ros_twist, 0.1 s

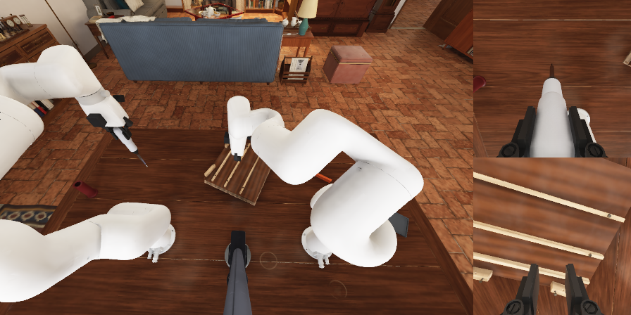R 383 9 176, -1 0 -100, -99 14 1, 28. L 349 440 337, 0 0 -100, 0 -100 0, 34. Camera -87 2 799, 59 2 -81, 3 -100 0

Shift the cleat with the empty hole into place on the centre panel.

right_twist: {linear: {x: -0.018, y: 0.157, z: -0.030}, angular: {x: 0.03, y: -0.03, z: 1.28}}
right_gripper: {position: 0.028}
left_twist: {linear: {x: 0.000, y: 0.000, z: 0.000}, angular: {x: 0.00, y: 0.00, z: 0.00}}
left_gripper: {position: 0.000}
